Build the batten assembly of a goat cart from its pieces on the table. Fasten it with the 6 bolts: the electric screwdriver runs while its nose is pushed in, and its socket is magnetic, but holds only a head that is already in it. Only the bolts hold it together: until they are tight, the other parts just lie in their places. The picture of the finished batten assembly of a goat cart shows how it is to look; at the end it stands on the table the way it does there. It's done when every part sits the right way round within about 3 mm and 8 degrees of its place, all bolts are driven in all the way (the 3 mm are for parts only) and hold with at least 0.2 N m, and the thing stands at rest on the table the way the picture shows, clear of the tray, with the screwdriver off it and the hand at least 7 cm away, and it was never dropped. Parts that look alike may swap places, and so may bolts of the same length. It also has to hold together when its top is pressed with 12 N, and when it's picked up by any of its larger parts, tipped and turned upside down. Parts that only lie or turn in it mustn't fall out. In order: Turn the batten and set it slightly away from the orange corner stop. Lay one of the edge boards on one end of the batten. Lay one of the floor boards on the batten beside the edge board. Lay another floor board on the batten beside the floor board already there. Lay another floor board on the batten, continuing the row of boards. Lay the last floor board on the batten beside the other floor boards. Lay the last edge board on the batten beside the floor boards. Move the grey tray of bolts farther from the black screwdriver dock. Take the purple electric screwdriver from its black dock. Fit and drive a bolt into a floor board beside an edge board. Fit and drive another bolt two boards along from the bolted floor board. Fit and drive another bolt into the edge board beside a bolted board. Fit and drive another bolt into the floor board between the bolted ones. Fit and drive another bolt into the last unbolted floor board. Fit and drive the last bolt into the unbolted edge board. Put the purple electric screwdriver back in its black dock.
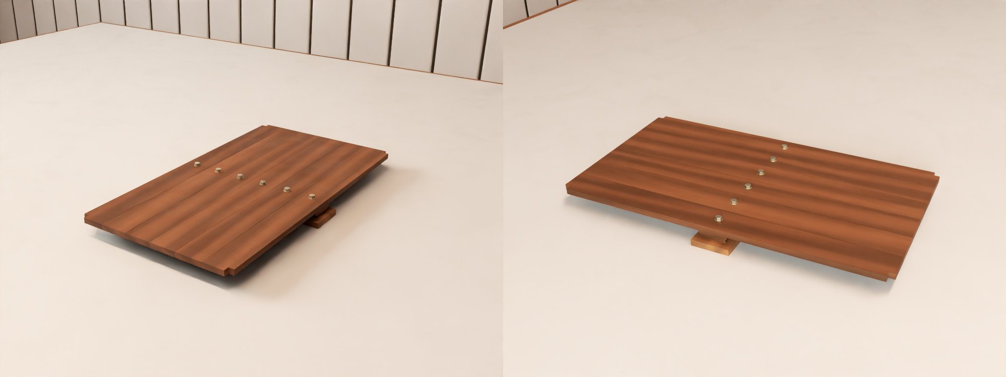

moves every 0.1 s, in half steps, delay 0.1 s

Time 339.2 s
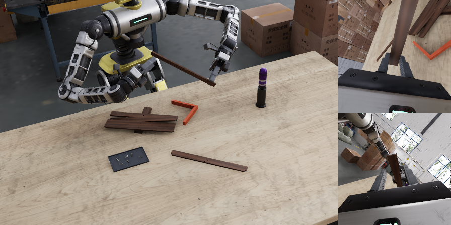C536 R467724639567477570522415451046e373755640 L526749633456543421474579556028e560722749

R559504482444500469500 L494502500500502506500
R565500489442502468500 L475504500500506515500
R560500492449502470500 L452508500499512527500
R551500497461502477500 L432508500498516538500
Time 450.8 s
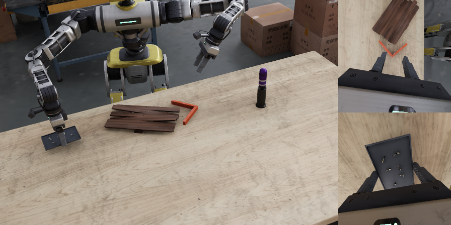C536 R369776586500600500450500587096e341720652 L512734640451587491482500598045e565693712

R536498503500462500500
R536496505500462500500
R538496504500460500500
R536496503498460501500
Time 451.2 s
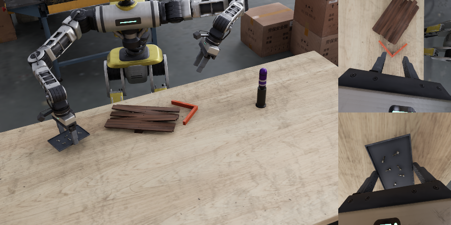C536 R378777587500600500426500567096e344720651 L512734640451587491482500598045e565693712

R536498503498460501500e512494493
R538498504500460500500
R540500504500460500500
R541508506500456500500
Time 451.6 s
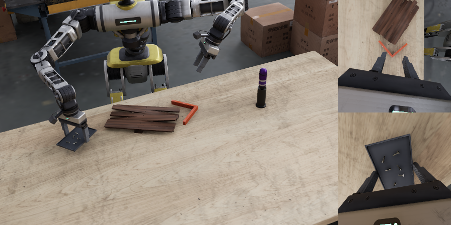C536 R386778587500600499409500541096e348720649 L512734640451587491482500598045e565693712

R539514506500458500500
R528524503500472500500
R513532501500486500500
R504530501
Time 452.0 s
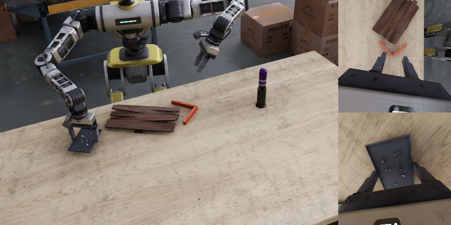C536 R392784588500600499402500519096e352723648 L512734640451587491482500598045e565693712

R501520502
R501508502
R500502500
hold
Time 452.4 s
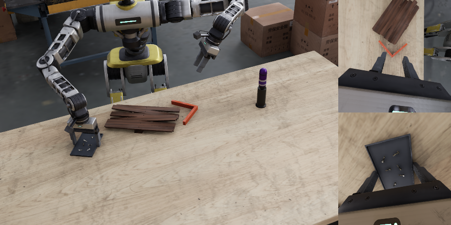C536 R392788588500600499402500519096e352725648 L512734640451587491482500598045e565693712

hold
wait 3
R500500500500498500514
hold
R501502502500500500500
